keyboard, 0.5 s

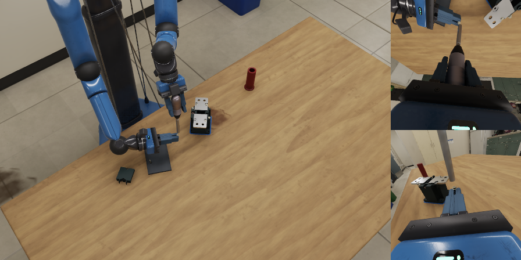R -89 1266 872, 96 11 24, 24 -1 -97, 3. L -72 1088 868, 19 88 -42, 91 -1 41, 39. Base. Camera 1359, -1 81 58, 100 1 0

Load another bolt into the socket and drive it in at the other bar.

R> d3 r1 w2 i1 x3 L> f2 w1 x38
